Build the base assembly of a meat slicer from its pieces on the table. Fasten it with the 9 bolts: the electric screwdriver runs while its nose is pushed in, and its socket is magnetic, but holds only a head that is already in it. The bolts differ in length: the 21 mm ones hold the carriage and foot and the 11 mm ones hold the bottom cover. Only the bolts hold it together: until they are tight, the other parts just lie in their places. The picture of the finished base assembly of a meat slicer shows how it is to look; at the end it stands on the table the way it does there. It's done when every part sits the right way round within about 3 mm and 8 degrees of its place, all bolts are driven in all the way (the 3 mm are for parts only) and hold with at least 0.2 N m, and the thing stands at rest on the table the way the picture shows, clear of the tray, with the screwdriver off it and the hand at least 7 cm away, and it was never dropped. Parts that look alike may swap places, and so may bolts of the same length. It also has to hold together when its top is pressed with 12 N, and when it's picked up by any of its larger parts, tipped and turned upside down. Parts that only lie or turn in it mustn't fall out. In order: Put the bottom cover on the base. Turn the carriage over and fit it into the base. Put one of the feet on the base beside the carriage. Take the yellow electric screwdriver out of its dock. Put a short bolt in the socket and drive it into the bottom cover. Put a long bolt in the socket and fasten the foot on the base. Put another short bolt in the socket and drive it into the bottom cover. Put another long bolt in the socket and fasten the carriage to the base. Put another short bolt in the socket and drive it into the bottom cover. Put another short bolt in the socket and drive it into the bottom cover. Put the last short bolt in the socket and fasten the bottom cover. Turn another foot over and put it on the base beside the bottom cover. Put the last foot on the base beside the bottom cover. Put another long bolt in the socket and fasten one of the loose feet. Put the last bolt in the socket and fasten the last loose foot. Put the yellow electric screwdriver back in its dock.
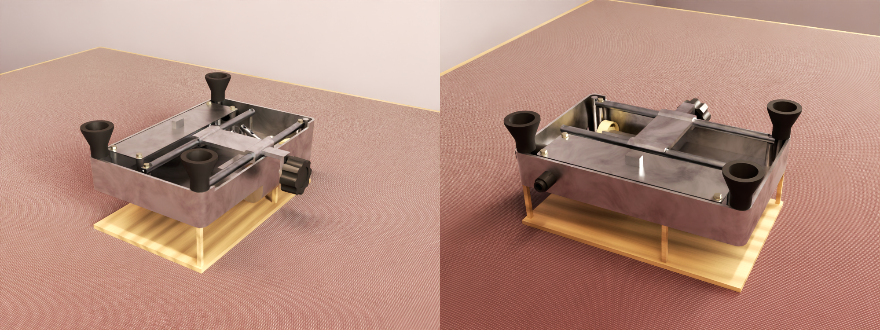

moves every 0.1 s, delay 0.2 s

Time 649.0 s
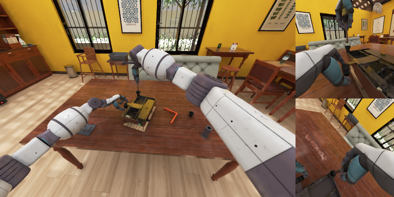C538 R477596436511599497475506597022t522531652i534574654m509573654e556553328 L451643406561578514471538412032t521478654i522407655m509445593e369607271 E500538

Lt500496500i500505500
Lt500495500i499500500
Lt500495500
Lt500495500i500499500
Lt500496499i501506499m500501499
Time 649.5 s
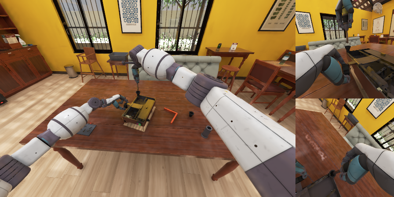C538 R477596436511599497475506597022t522531652i534574654m509573654e556553328 L451643406561578514471538412024t521472654i522409655m509445593e369607271 E500538

Lt501487497i502516497m500501497
Lt502478494i504526494m500501496
Lt502474493i504528493m500501496
Lm500500496
Lt502474493m500500496
Lt502474492m500500496
Lm500500496
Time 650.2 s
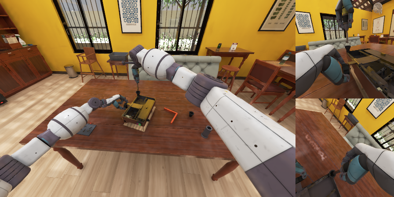C538 R477596436511599497475506597022t522531652i534574654m509573654e556553328 L451643406561578514471538412020t522470653i522412654m509446588e369607271 E500538

Lm500500496
Lm500500496
Lm500500497
Lm500499497
hold
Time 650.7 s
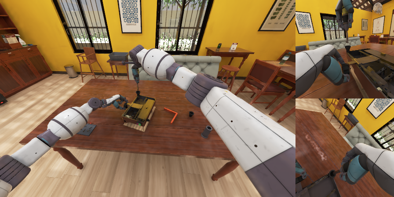C538 R477596436511599497475506597022t522531652i534574654m509573654e556553328 L451643406561578514471539412020t521469653i522412654m509446581e369607271 E500538

Lm500498499
hold
hold
hold
hold
hold
hold
hold
hold
Lt503474493
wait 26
L500498499
hold
L500497499
hold
L500497499
L500497499501500500500
L500497500
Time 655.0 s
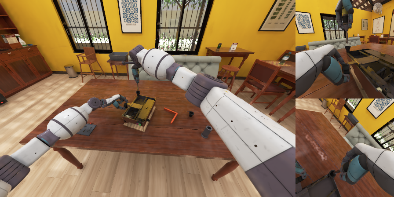C538 R477596436511599497475506597022t522531652i534574654m509573654e557553328 L451642406561578514471539412021t522470653i522412654m509444579e369607270 E500538

L500497500500501500500
L501497500500502500500
hold
L502498500
L502498500500502500500
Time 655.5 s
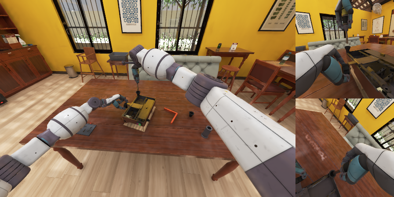C538 R477596436511599497475506597022t522531652i534574654m509573654e557553328 L451642406561578514470539413021t522470653i522413654m509444579e369607271 E500538

hold
L502498500
L502498500501501499500
hold
L502498500500501500500
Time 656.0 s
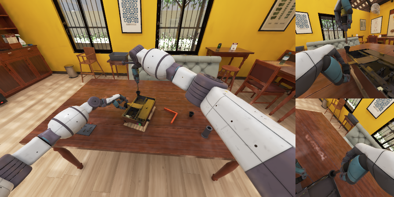C538 R478596436511599497475506597022t522531652i534574654m509573654e557553328 L451642406561578513468539413021t522470653i522413654m509444579e370608271 E500538

hold
hold
L502497499
hold
hold
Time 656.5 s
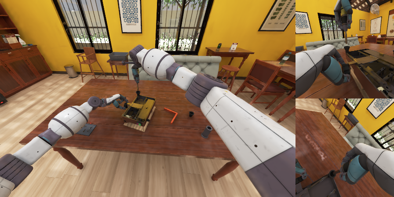C538 R478596436511599497475506597022t522531652i534574654m509573654e557553328 L451642406561578512468539414021t523470653i522413654m509444579e370607272 E500538

Lt501473492
hold
hold
hold
hold
hold
hold
hold
hold
hold
hold
hold
hold
hold
hold
hold
hold
Lt500473492
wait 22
L501498499
hold
L500498499
hold
L500498499501500500500
L499498499
L499498499500499500500
hold
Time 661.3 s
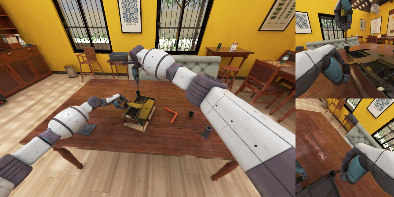C538 R477596436511599497475506597022t522531652i534574654m509573654e557553328 L451642406561578513468539413021t523470653i522413654m509444579e370607271 E500538

L499498499
L499499499
hold
L500499499
hold
